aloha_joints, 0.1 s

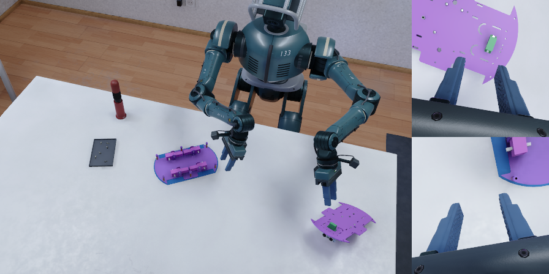R joints 75 2 -56 65 43 -116 100, 573 -60 95, 16 -23 -96, -82 -57 0, 46. L joints 98 35 -90 63 -115 82 -80, 678 330 165, 45 30 -84, 87 -37 33, 38. Torso joints 249. Base. Camera 1577 160 1378, -64 -19 -74, -29 96 0
[1.711, 0.614, -1.563, 1.099, -2.001, 1.426, -1.398, 0.34, 1.305, 0.038, -0.976, 1.131, 0.744, -2.018, 1.753, 0.41, 0.249, 0.000, 0.000, 0.000]

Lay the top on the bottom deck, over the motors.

[1.688, 0.627, -1.557, 1.064, -2.014, 1.285, -1.564, 0.34, 1.305, 0.038, -0.976, 1.130, 0.744, -2.018, 1.753, 0.41, 0.249, 0.000, 0.000, 0.000]
